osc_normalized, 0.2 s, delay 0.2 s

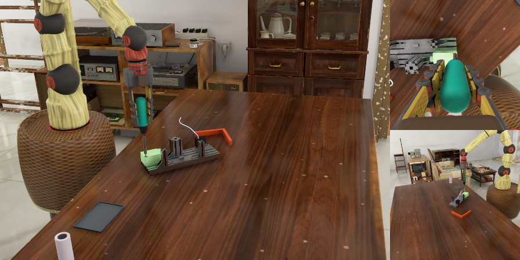R 433 -152 216, -1 1 -100, -74 -67 0, 36. Base. Camera 1085 -1554 809, -29 87 -39, 95 29 -4

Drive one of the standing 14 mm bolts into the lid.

[0.003, 0.002, -0.027, 0.000, 0.000, 0.000, 0.61, 0.000, 0.000, 0.000]
